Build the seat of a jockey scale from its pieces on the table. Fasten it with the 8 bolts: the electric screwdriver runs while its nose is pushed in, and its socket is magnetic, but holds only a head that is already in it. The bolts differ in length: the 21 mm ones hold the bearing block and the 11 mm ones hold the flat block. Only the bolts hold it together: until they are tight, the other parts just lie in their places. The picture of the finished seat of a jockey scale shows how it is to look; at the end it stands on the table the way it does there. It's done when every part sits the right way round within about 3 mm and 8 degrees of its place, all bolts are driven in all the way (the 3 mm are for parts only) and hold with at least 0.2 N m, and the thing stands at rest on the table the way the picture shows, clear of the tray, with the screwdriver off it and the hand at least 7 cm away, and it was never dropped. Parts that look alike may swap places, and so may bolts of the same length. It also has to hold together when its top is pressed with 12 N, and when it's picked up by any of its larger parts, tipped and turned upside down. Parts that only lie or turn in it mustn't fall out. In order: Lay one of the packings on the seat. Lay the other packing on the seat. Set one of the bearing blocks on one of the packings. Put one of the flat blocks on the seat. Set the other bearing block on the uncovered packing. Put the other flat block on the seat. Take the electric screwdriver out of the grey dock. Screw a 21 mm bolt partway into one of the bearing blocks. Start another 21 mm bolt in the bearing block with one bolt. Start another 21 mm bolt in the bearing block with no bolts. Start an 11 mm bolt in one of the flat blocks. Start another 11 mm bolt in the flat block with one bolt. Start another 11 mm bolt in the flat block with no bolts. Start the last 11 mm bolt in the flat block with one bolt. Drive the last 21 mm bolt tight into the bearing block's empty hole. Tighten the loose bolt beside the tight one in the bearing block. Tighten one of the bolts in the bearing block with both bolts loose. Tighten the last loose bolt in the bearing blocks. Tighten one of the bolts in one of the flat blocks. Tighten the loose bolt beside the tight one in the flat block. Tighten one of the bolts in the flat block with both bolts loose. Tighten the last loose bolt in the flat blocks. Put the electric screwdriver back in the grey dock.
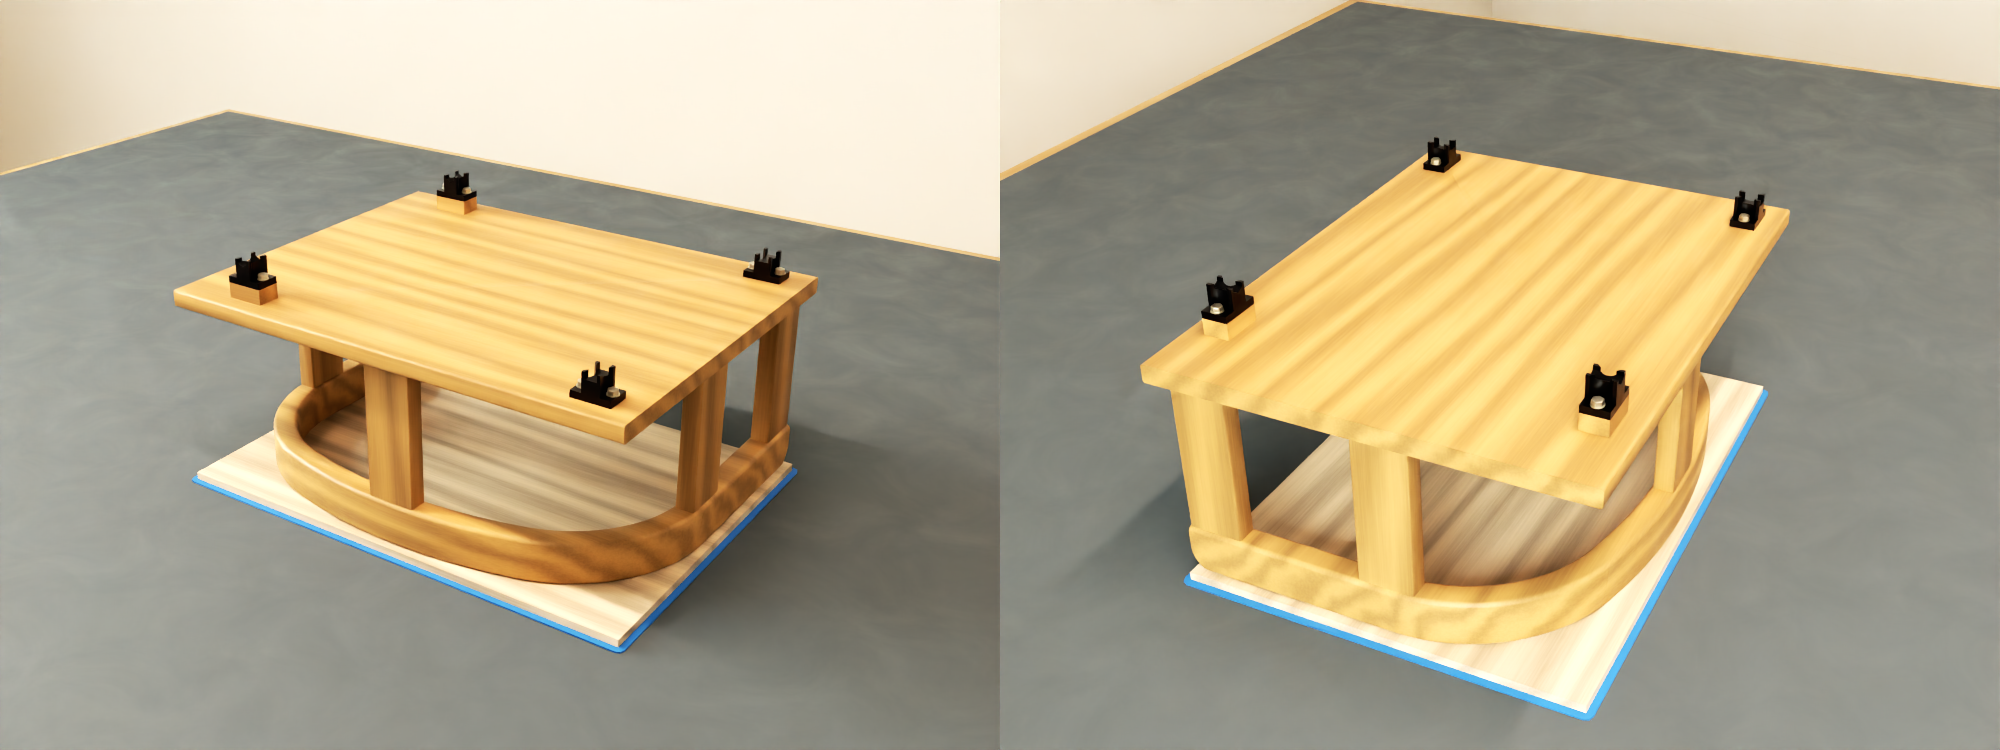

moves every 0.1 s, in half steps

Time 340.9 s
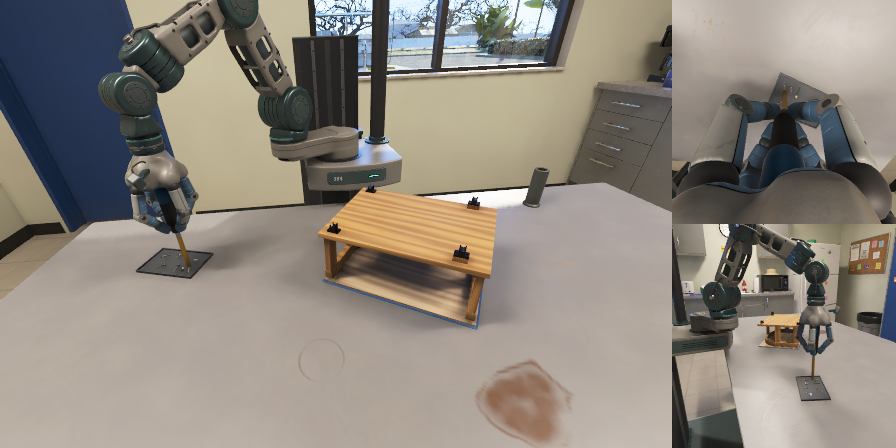C530 R405576393500600500416500554020t500480656i520500655m500519655r481500655e441474443

R502504499500498500500i466498476m502467478r535498474
R505502495501490502500i466498476m502467478r535498474
R501502496501480502500i466498476m502467478r535498474
R500502492500472500500i466498476m502467478r535498474
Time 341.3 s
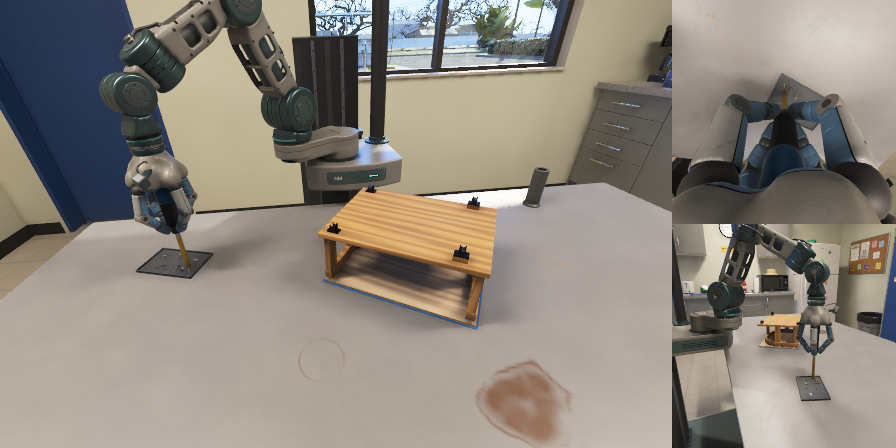C530 R405577392500600500411500545020t500480656i520500655m500519655r481500655e444474441

R501502487500470500500i466498476m502467478r535498474
R501502487500480500500i466498476m502467478r535498474
R503502489i466498476m502467478r535498474
R506496490i466498476m502467478r535498474
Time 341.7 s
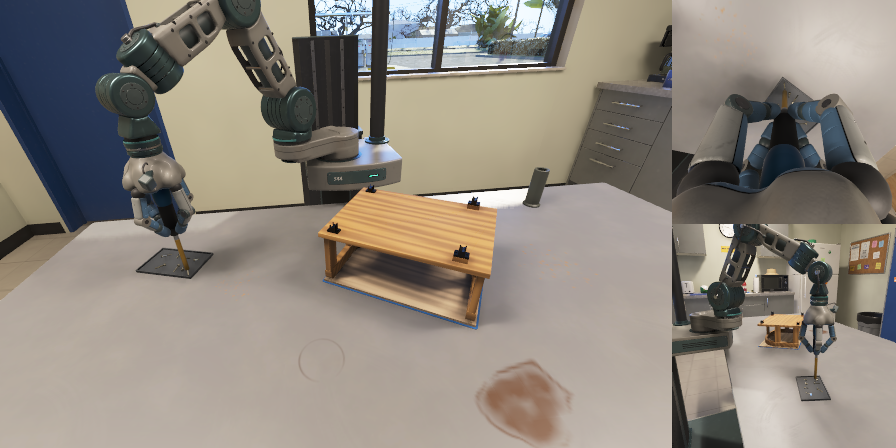C530 R406576390500600500406500534020t500480656i520500655m500519655r481500655e443474439

R505490495i466498476m502467478r535498474
R501486498i466498476m502467478r535498474
R498486501498500501500i466498476m502467478r535498474
R495492505496500499500i466498476m502467478r535498474
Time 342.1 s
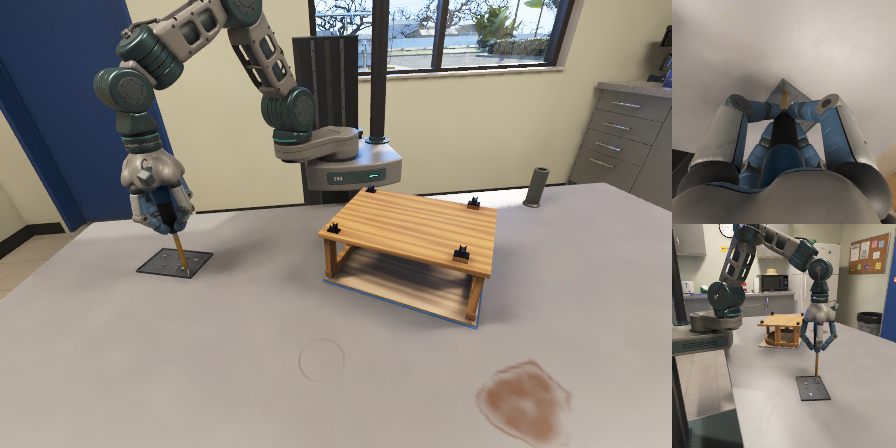C530 R406574389500600499406500534020t500480656i520500655m500519655r481500655e444474440

R494498514490500494500i466498476m502467478r535498474
R485500529478500489500i466498476m502467478r535498474
R479500543469500484500i466498476m502467478r535498474
R476500548464500481500i466498476m502467478r535498474
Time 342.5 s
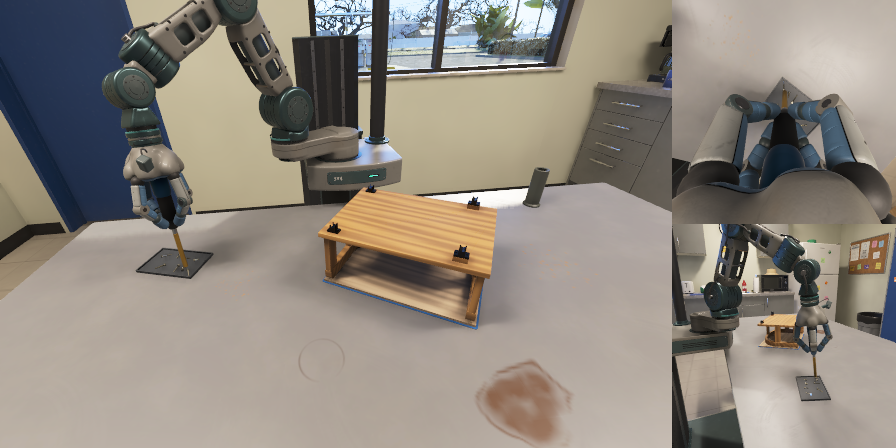C530 R403575396508598482407514533020t500480656i520500655m500519655r481500655e440472449

R476504548462500481500i466498476m502467478r535498474
R477508546462500481500i466498476m502467478r535498474
R477512546461500479500i466498476m502467478r535498474
R477516546463500479500i466498476m502467478r535498474
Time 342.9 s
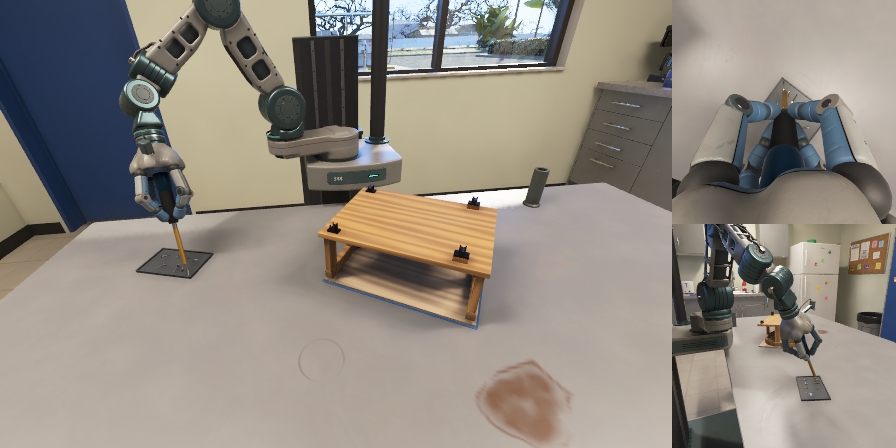C530 R398577405521587456410535526020t500480656i520500655m500519655r481500655e429473462

R477522544464500481500t501520489i466498476m502467478r535498474
R479528543462500481500i466498476m502467478r535498474
R481532543460500482500i466498476m502467478r535498474
R482536540462500481500i466498476m503467478r535498474
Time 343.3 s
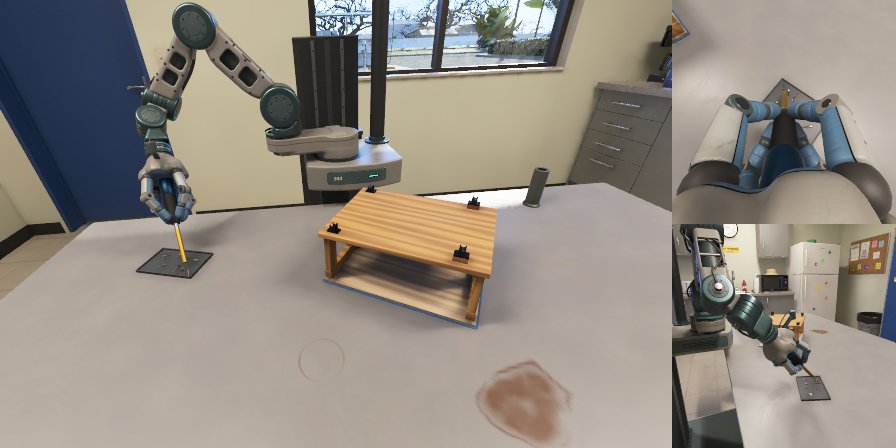C530 R394583413531569434416552514020t500480656i520500655m500519655r481500655e410483475

R483538538462500483500i466498476m503467478r535498474
R486540533464500483500i466498476m503467478r535499474
R489538528467500484500i466498476m503467478r535499474
R495530518476500490500i466498476m503467478r535499474
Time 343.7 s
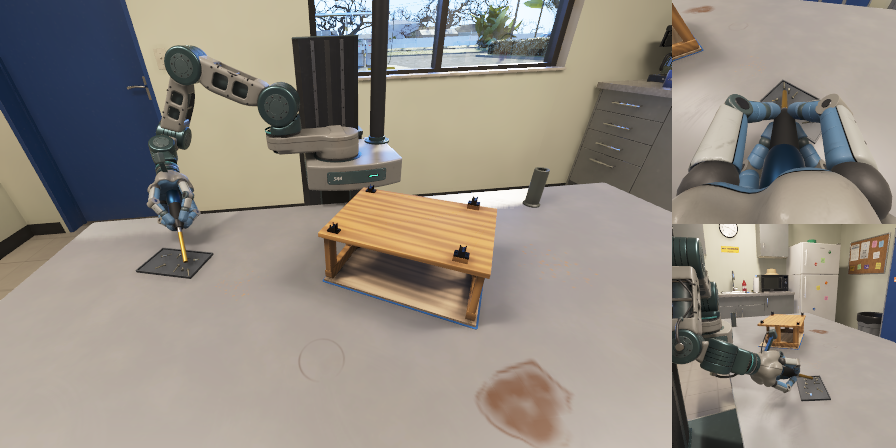C530 R392591419539546420423563499020t500480656i520500655m500519655r481500655e394504487

R499518511488502495500i466498476m503467478r535499474
Ri466498476m503467478r535499474
Ri466498476m503467478r535499474
Ri466499476m503467478r535499474
R500500500i466499476m503467478r535499474
Ri466499476m503467478r535499474
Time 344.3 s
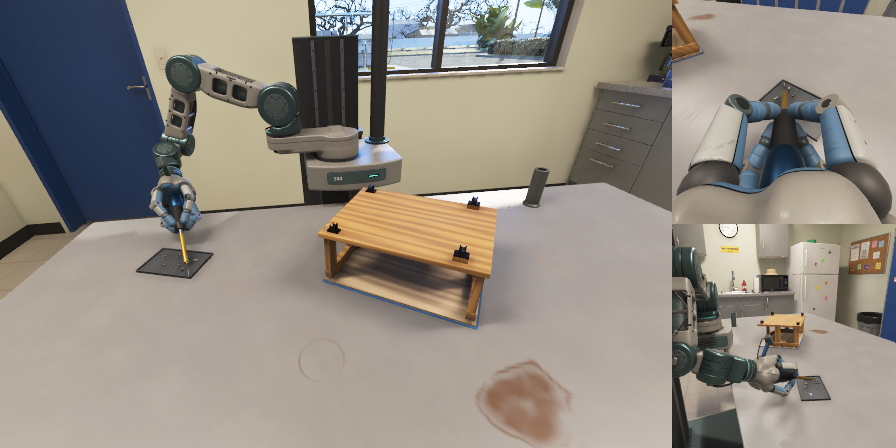C530 R391592420538543418424564498020t500480656i520500655m500519655r481500655e391510490

Ri466499476m503468478r535499474
Ri466499476m503468478r535499474
Ri466499476m503467478r535499474
Ri466499476m503467478r535499474
Ri466499476m503467478r535499474
Ri466499476m503468478r535499474
Ri466499476m503468478r535499474
Ri466499476m503468478r535499474
R501500498i466499476m503468478r535499474
R503502495t501520489i466499476m503468478r535499474
R504504493t501520489i466499476m503468478r535499474
R506504492t501520489i466499476m503468478r535499474
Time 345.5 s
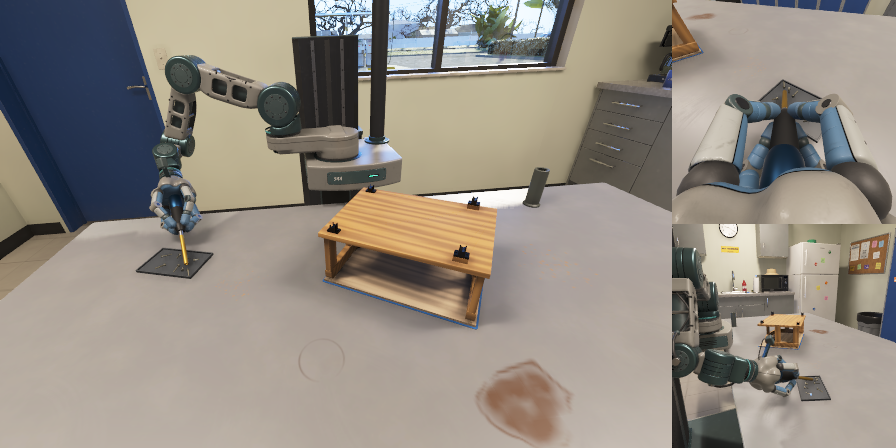C530 R392593419539543418424564498020t500480656i520500655m500519655r481500655e391510489

R506506490t501520489i466499476m503468478r535499474
R506508490t501520489i466499476m503468478r535499474
R504506493t501520489i465499476m503468478r535499474
Rt501520489i465499475m503468478r535499474
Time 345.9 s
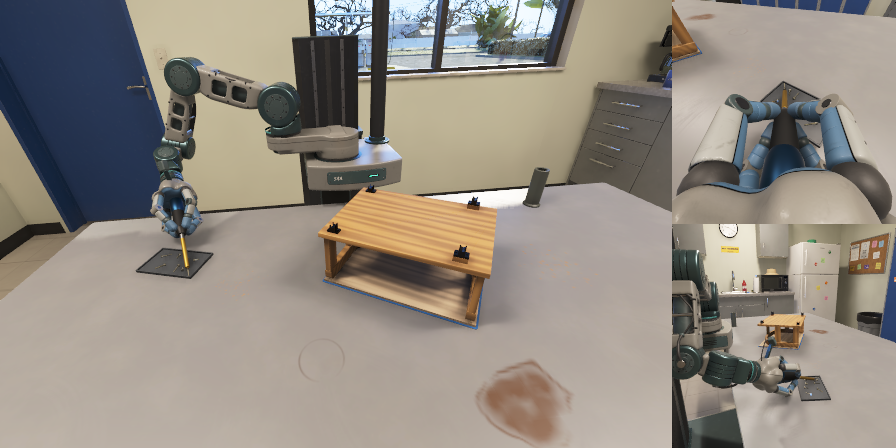C530 R393594417539542418424565497020t500480656i520500655m500519655r481500655e391511488

R501504498t501520489i465499475m503468478r535499474
Rt501520489i465499475m503468478r535499474
Rt501520489i465499475m503468478r535499474
Rt501520489i465499475m503468478r535499474
Rt501520489i465499475m503468478r535499474
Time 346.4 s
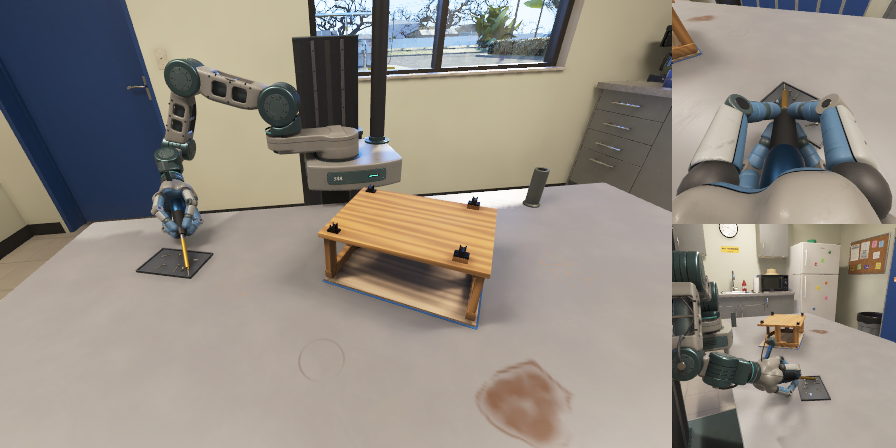C530 R393594417539541418424565497020t500480656i520500655m500519655r481500655e391512488

Rt501520489i465499475m503468478r535499474
Rt501520489i465499475m503468478r535499474
Rt501520489i465499475m503468478r535499474
Rt501520489i465499475m503468478r535499474
Rt501520489i465499475m503468478r535499474
Rt501520489i465499475m503468478r535499474
Rt501520489i465499475m503468478r535499474
Rt501520489i465499475m503468478r535499474
R499500498t501520489i465499475m503468478r535499474
R499496498t501520489i465499475m503468478r535499474
R501498496t501520489i465499475m503468478r535499474
R502500493t501520489i465499475m503468478r535499474
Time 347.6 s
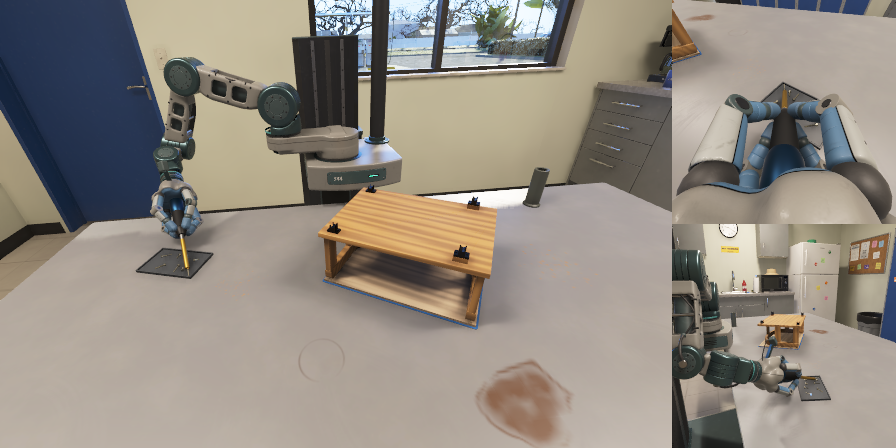C530 R393594416539542418424565497020t500480656i520500655m500519655r481500655e391511487

R504500493t501520489i465499475m503468478r535499474
R504502493t501520489i465499475m503468478r535499474
R502502493t501520489i465499475m503468478r535499474
R500500494i465499475m503468478r535499474
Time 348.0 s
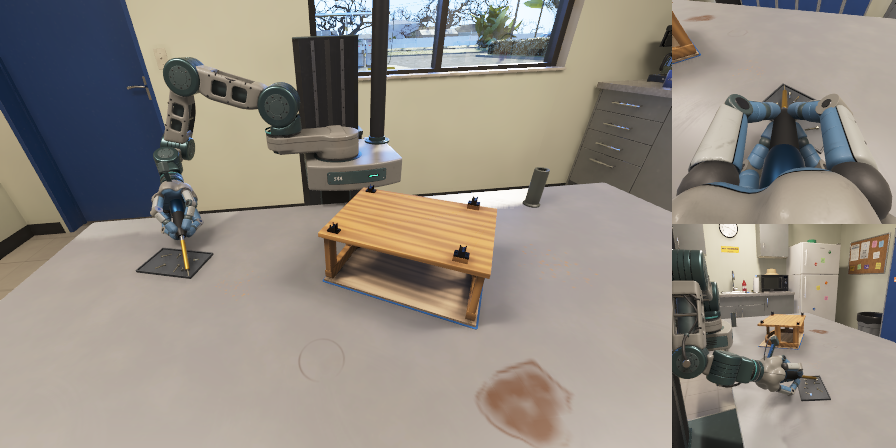C530 R394594415539542418424565497020t500480656i520500655m500519655r481500655e391511486

R501500496i465499475m503468478r535499474
R503500495i465499475m503468478r535499474
R503500495i465499475m503468478r535499474
R503500495i465499475m503468478r535499474
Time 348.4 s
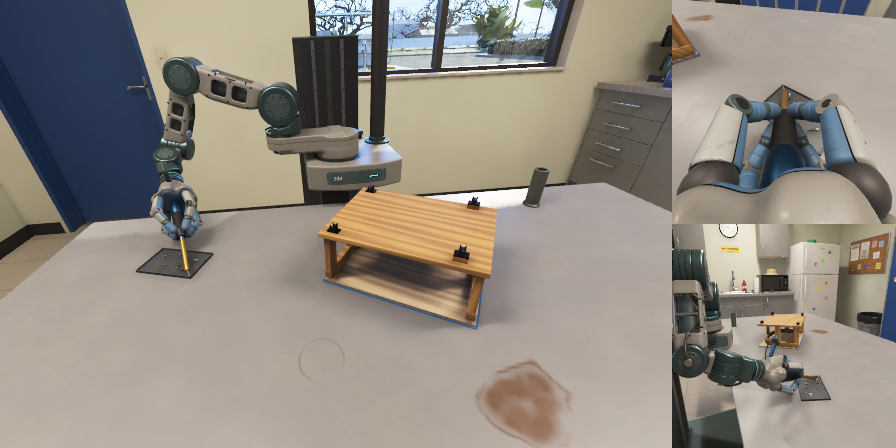C530 R394594414539542418424565497020t500480656i520500655m500519655r481500655e391511485

Ri465499475m503468478r535499474
Ri465499475m503468478r535499474
Ri465499475m503468478r535499474
Ri465499475m503468478r535499474
Ri465499475m503468478r535499474
R501502496499496504500i465499475m503468478r535499474
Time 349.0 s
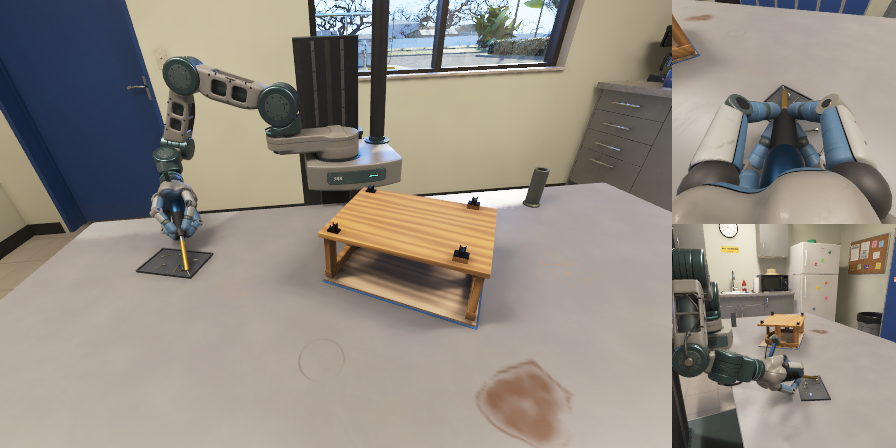C530 R394594414538542418423564497020t500480656i520500655m500519655r481500655e391510485

R501502496493490519500i465499475m503468478r535499474
R503500497489486528500i465499475m503468478r535499474
R505500496488484530500i465499475m503468478r535499474
R505500496488482532500i465499475m503468478r535499474
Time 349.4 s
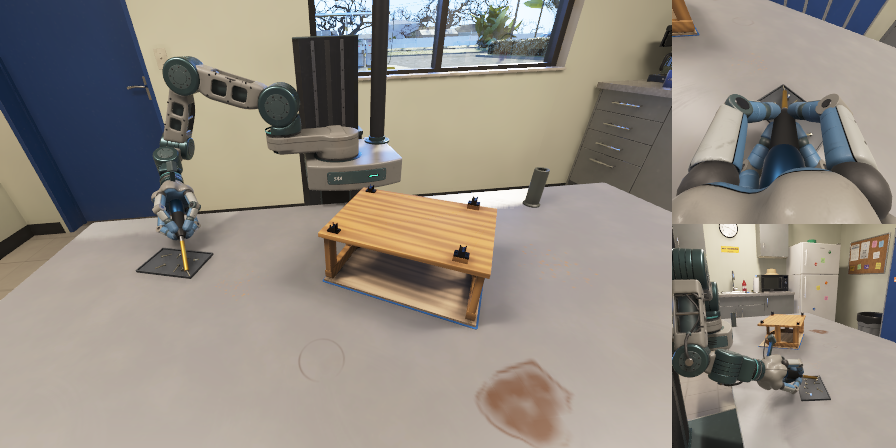C530 R394594414538542418413547484020t500480656i520500655m500519655r481500655e391510485

R503500497486482533500i465499475m503468478r535499474
R503500497486482533500i465499475m503468478r535499474
R503500497488482530500i465499475m503468478r535499474
R505500496488482530500i465499475m503468478r535499474
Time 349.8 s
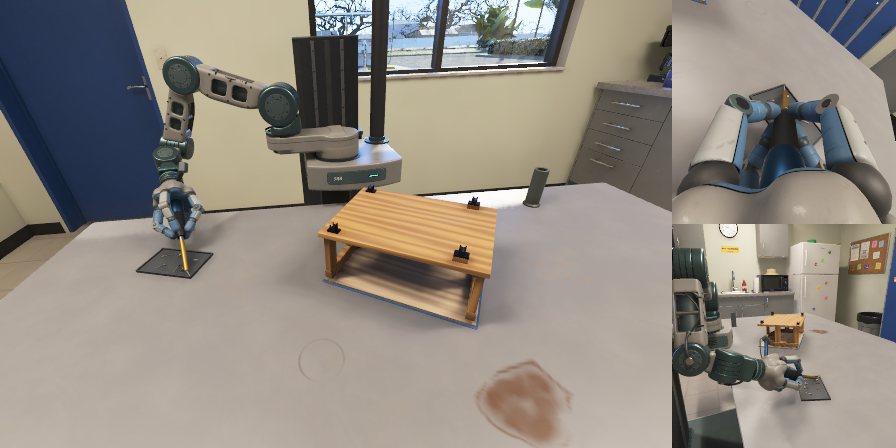C530 R394594414538543418408524469020t500480656i520500655m500519655r481500655e391510485

R505502496486482533500i465499475m503468478r535499474
R505502496486482533500i465499475m503468478r535499474
R505500496488482530500i465499475m503468478r535499474
R505500496488482530500i465499475m503468478r535499474
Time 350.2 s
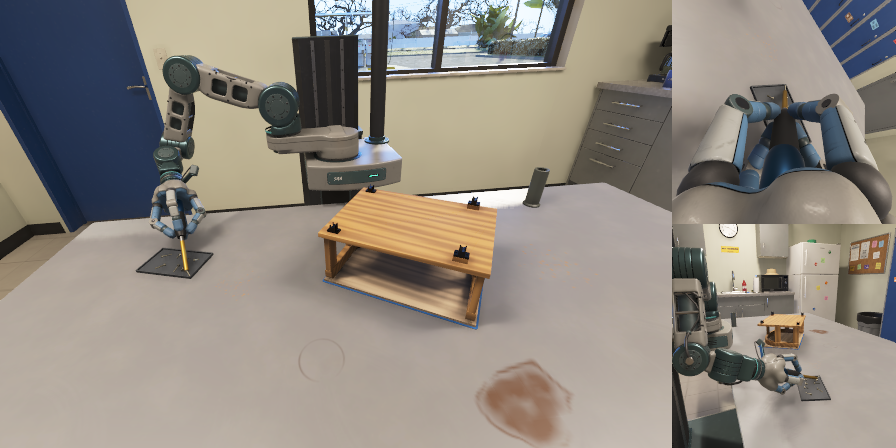C530 R394594414538543418410498457020t500480656i520500655m500519655r481500655e391510485

R503500495488482532500i465499475m503468478r535499474
R503500495488482532500i465499475m503468478r535499474
R505500496488482530500i465499475m503468478r535499474
R505502496486482531500i465499475m503468478r535499474
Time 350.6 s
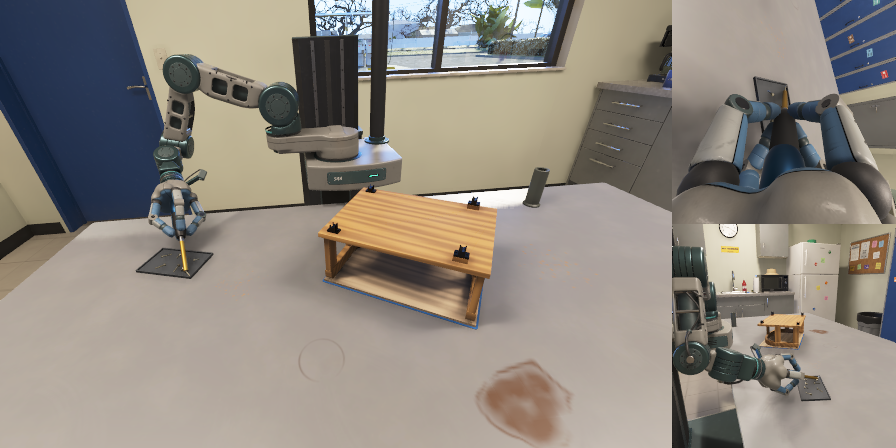C530 R394594414537544418419472449020t500481656i520500655m500519655r481500655e392509485

R505500496486480531500i465499475m503468478r535499474
R505500496488480532500i465499475m503468478r535499474
R507500496488482532500i465499475m503468478r535499474
R507500496488482530500i465499475m503468478r535499474e501504504
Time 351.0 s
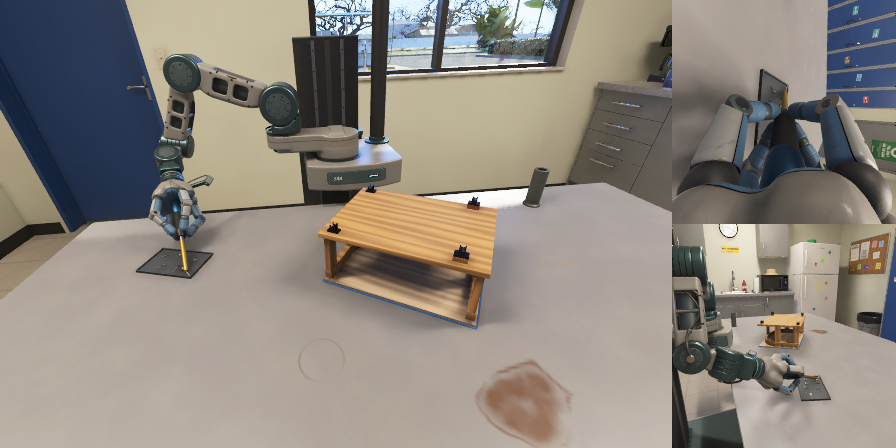C530 R394594413536544418435449444020t500481656i520500655m500519655r481500655e392509486

R505502496488480530500i465499475m503468478r535499474
R506500498488484526500i465499475m503468478r535499474
R507498494494490514500i465499475m503468478r535499474
Ri465499475m503468478r535499474
